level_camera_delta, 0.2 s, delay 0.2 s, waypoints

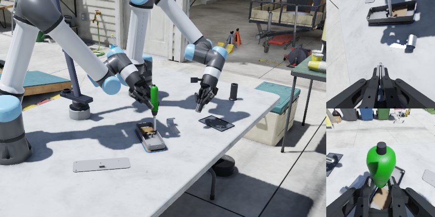R -32 601 1449, 61 61 -51, -64 -1 -77, 31. L 183 656 1544, -34 78 -53, -52 31 80, 2. Camera 758, 1 40 92, 100 -2 0

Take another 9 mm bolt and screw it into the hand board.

R500499500500500500490 L470505494491479527498
